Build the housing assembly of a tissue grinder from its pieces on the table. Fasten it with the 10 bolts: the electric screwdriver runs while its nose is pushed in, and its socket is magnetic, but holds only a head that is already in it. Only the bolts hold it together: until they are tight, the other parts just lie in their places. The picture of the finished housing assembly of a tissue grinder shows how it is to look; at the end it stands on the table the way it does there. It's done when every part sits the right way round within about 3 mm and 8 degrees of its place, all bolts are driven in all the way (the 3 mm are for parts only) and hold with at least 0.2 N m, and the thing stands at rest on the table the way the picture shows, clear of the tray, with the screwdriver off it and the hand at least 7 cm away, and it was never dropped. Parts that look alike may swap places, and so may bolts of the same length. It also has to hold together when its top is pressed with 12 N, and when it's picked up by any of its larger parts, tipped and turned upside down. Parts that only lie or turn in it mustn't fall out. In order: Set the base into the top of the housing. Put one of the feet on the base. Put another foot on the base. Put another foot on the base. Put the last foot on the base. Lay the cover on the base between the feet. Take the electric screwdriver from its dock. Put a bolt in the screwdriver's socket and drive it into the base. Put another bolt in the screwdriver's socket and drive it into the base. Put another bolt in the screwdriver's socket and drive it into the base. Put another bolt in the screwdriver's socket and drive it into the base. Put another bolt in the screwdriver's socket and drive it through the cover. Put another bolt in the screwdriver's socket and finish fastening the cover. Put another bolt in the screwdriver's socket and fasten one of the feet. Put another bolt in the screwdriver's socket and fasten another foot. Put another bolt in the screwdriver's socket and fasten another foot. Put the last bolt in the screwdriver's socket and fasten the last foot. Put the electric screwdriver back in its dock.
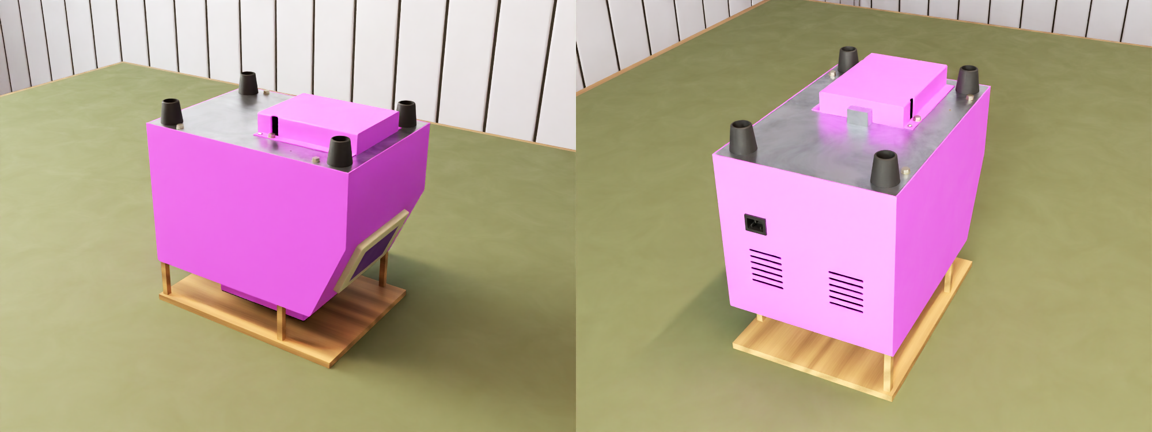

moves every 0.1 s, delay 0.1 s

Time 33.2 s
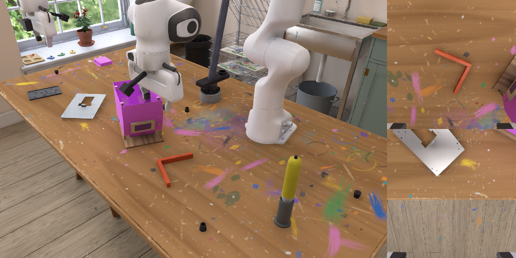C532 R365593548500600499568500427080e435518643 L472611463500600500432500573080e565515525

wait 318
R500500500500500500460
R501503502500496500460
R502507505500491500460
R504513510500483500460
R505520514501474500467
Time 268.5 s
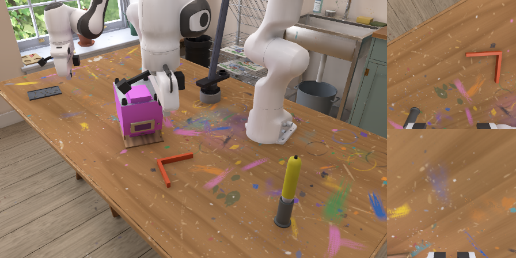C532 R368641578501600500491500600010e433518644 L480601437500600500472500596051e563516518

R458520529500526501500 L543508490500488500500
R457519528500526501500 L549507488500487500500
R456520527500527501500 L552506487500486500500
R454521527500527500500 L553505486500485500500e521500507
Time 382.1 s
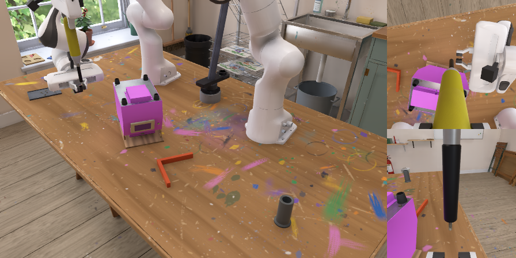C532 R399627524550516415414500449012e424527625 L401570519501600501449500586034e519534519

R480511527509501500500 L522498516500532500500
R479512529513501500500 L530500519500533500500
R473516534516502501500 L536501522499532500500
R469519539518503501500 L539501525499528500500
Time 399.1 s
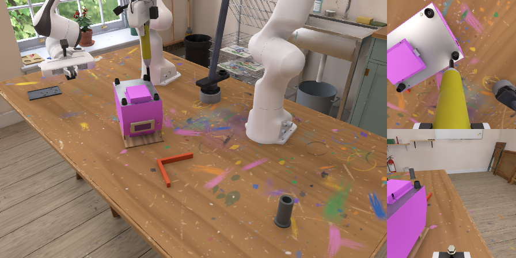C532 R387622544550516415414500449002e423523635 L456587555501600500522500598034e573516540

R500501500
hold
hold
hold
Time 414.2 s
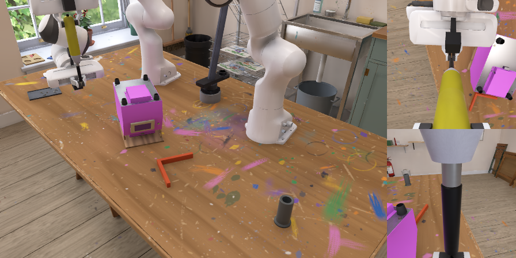C532 R401621520550515415414500449002e426526626 L401570520501600500580500560034e519534517

L501501499500462500500
L501501500500463500500
L501501500500463500500
L500501500500463500500
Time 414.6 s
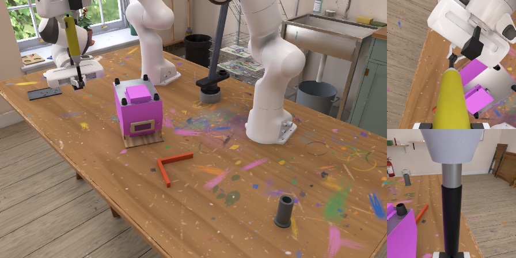C532 R401621520550515415414500449001e426526626 L401570520500600500536500593034e520534519

L500500500500463499500
L500500499500462499500
R501500499 L500500500500462500500
L500500500500463500500
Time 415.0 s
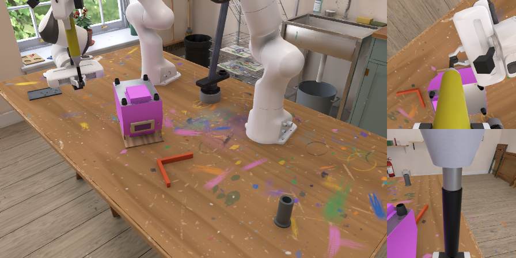C532 R401621520551515415414500449002e426526626 L401571520500600501479500598034e520534520

R501499500 L500500500501463499500
L500500500501464500500
L500500500501466500500
L499500500500473500500
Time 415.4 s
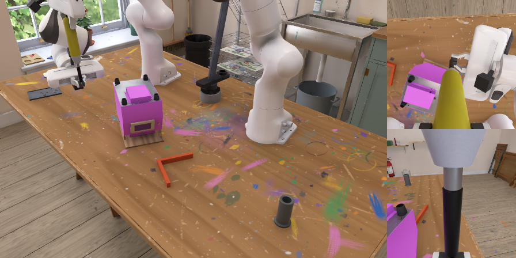C532 R402621519550515415414500449002e426526626 L401571519501600501430500571034e519534521

L499500500501481500500
L499500500501491500500
L500500499501501500500
L499501500500510500500
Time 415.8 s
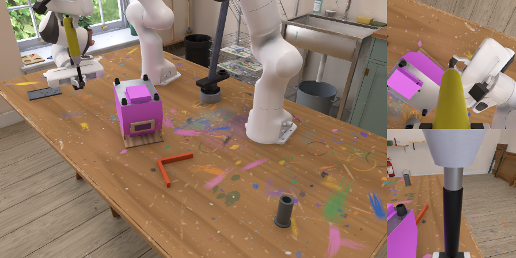C532 R402621519550515415414500449002e426526626 L401571519501600501412500547034e519534521

L500500500500516500500
L499501500501517500500
L500500499501516501500
L500501500500512501500
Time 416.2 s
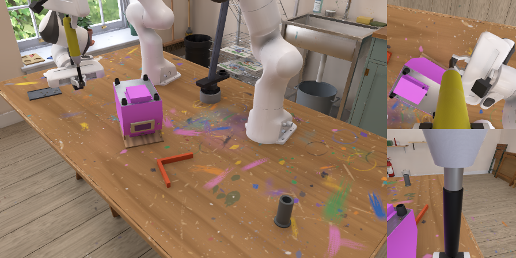C532 R402621519550515415414500449001e426526626 L401571519501600501423500564034e518534521

L500500501500507500500
hold
hold
hold
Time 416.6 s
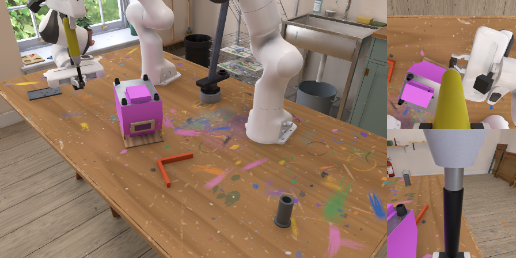C532 R402621519550515415414500449002e426526626 L401571519501600501431500573034e518534521

hold
hold
hold
hold
R500499500500500500510
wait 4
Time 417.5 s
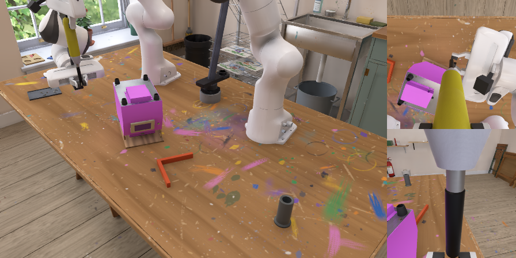C532 R402621519550515415414500449012e426526626 L401571519501600501431500573034e519534521

R500501500
R500503500
R500506500
R500509500
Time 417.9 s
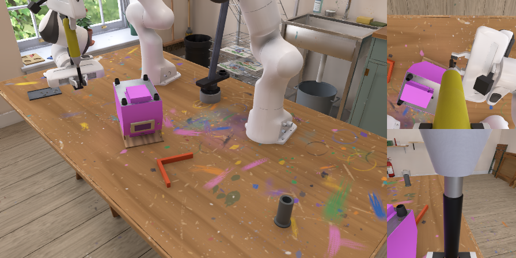C532 R402621519550515415414500449012e426526626 L401571519501600501431500573034e519534521

R500509500
R500507500
hold
hold
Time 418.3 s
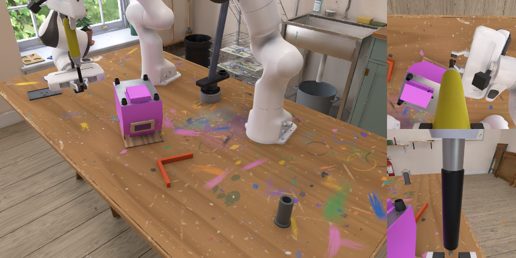C532 R402625519550515415414500449012e425527624 L401571519501600501431500573034e518534521

hold
hold
hold
hold
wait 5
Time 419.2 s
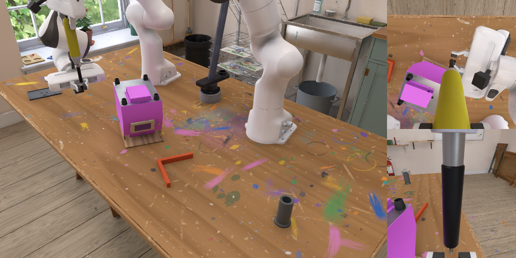C532 R402625519550515415414500449012e425527624 L401571519501600501431500573034e518534521

hold
hold
hold
hold
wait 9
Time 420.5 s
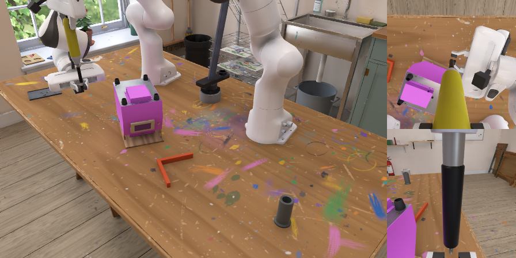C532 R402625519550515415414500449012e425527624 L401571519501600501431500573034e518534521

hold
hold
hold
hold
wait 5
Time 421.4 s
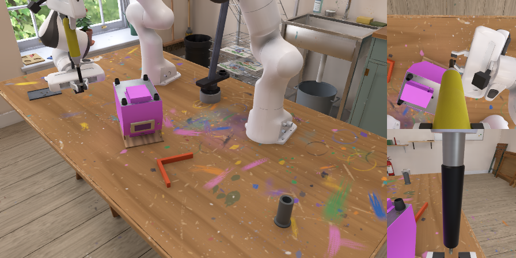C532 R402625519550515415414500449012e425527624 L401571519501600501431500573034e518534521

hold
hold
R499500502 L500498500500503500500
R496502507 L500497500500511501500
R491505514501500500503 L502495500500519501500
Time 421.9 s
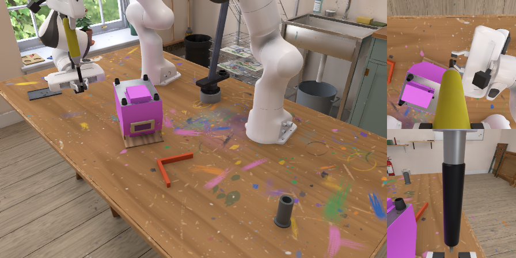C532 R401625520550515415414500449012e425527624 L401571519501600501434500575034e518534521

R487508520502500501500 L507495500500525500500
R485510524503500501497 L514495501500528500500
R482511526507501501500 L524498501500531500500
R478513527512501501500 L533500501500533500500
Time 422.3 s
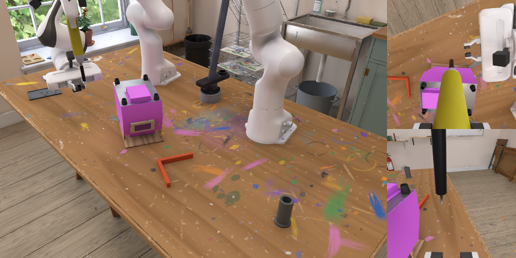C532 R396629529550519415414501449015e424527626 L405570519501600501468499595033e522532520

R474516532516502502500 L541502501500533500500
R470520538518502503500 L547503500500529500500
R466519541519503504500 L551504500499521500500
R465519542519503504500 L552504499499512500500
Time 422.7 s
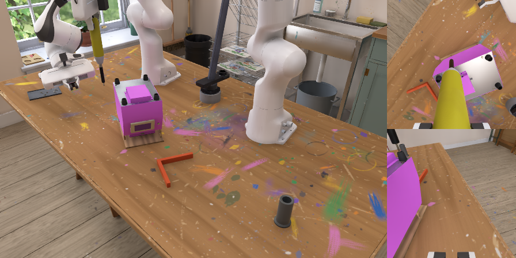C532 R384636544547540421412510453010e423525630 L423572520501600501514499599033e540521523

R464519543519504504500 L552502501500505500500
R464520544520504504500 L552501501
R465519543519505504500 L553501503
R465520542519505505500 L552501503
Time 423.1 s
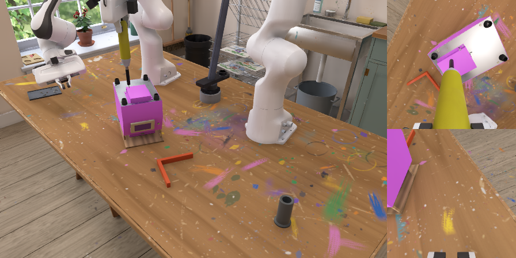C532 R369644563540563433409518463010e421525633 L446574520500600500522500598034e562515532

R465522543519506505500e495504495 L547502502
R466522543519506506500 L539504502
R467522542518506506500 L527506501
R468520542518506506500 L516506501
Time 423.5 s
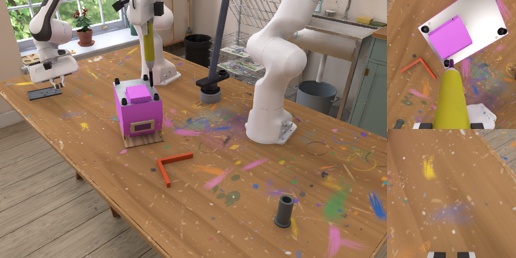C532 R355653581530581449405520476010e418526632 L464576520500600500522500598034e582516540

R469519544518507506500
R468518545518507507500
R466520543517507508500 L500498500
R465520540517507508500 L500499500
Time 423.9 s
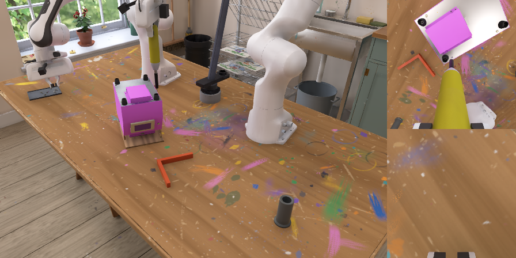C532 R341661600518593470402516490010e414529629 L467577520501600500521500598034e585517542

R465519540517508508500
R467517539516508509500
R472516534514506508500
R478513526511505507500
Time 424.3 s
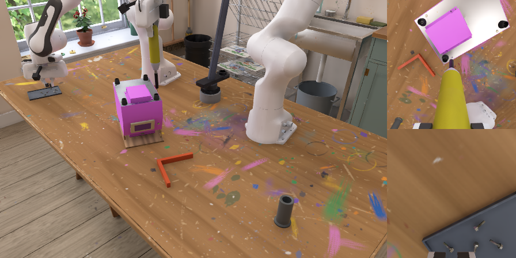C532 R327669617506599491400506505010e408536623 L467577520501600500521500598034e585517542

R485509517507503505500
R492504509504502503500
R497502503
R500501500
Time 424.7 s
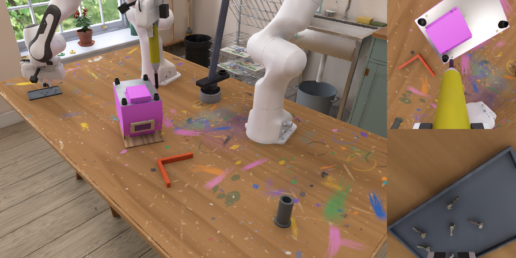C532 R322672624500600500400500509010e406541619 L467577520501600500521500598034e585517542

hold
hold
hold
hold
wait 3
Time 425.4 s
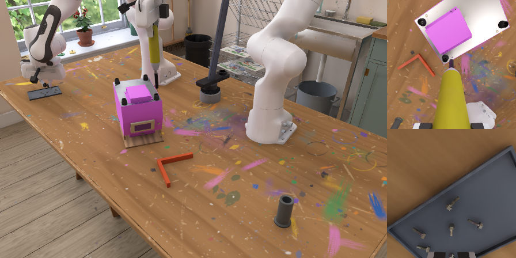C532 R322672624500600500400500509010e406541619 L467577520501600500521500598034e585517542

hold
hold
hold
hold
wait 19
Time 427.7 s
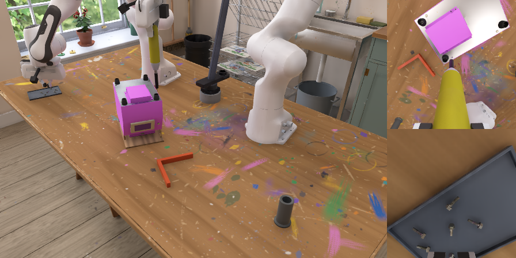C532 R322672624500600500400500509010e406541619 L467577520501600500521500598034e585517542

hold
hold
hold
hold
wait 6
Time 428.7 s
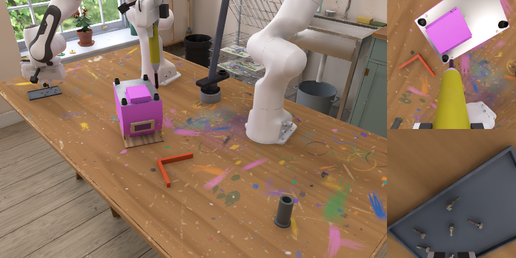C532 R322672624500600500400500509010e406541619 L467577520501600500521500598034e585517542

hold
hold
hold
hold
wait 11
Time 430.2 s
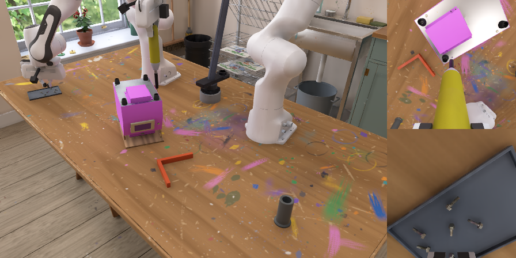C532 R322672624500600500400500509010e406541619 L467577520501600500521500598034e585517542

hold
hold
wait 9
R500501500
R500505500500501500500 L500500501
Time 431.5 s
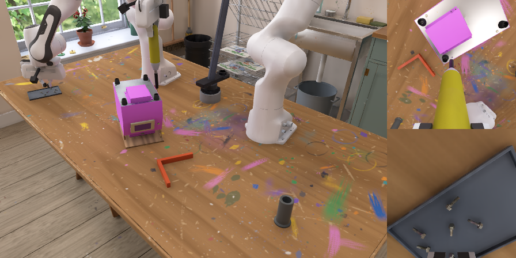C532 R322672624500600500400500509010e406541619 L467577520501600500521500598034e585517542

R500510500500503500500 L500502501
R500513499500503500500 L500504501
R499512499500502500500 L500506501
R500509500 L501508501
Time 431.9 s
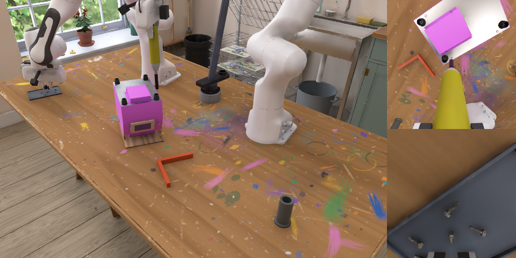C532 R322676624500600500401500512010e404544617 L467578521501600500521500598034e585517542

R500505500 L501508501
R500502500 L501506501
R500502500 L500504501
L500503500
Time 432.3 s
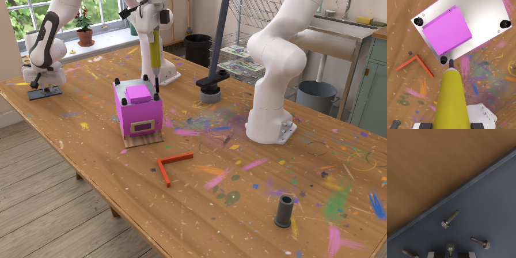C532 R322678624500600500401500513010e402546617 L467582521501600500521500598034e585517542

L500502499
L500503499
L500504500
L500505500
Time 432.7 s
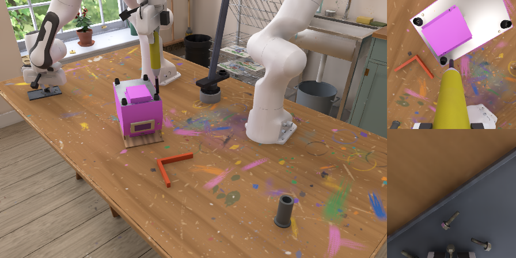C532 R322679624500600500401500513010e402546617 L467583521501600501521499598034e585517541

L500505500
hold
hold
hold
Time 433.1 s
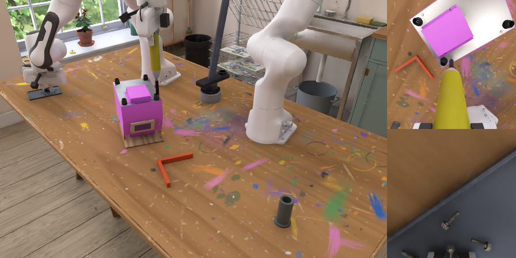C532 R322679624500600500401500513010e402546617 L467585521500600500521500598034e585517542

hold
hold
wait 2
R500501501 L500499500501501499500
hold
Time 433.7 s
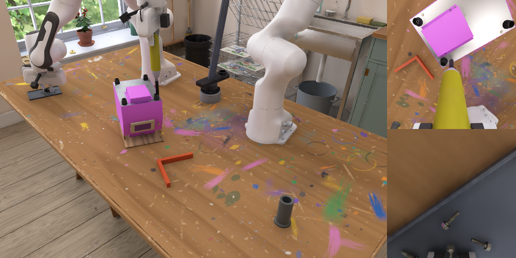C532 R322679624500600500401500513010e402546617 L467584521500600500521500598034e585517542

R500501500
hold
hold
hold
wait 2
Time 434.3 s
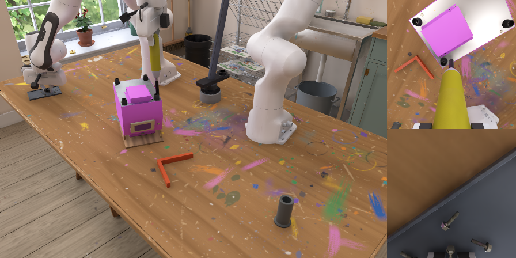C532 R322679624500600500401500513010e402546617 L467584521501600500522500597034e585517541

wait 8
R500500500500501500497
R500500500500501500508 L500500500
R500500500500500500500
L500501501
R500500500500500500497 L500502501
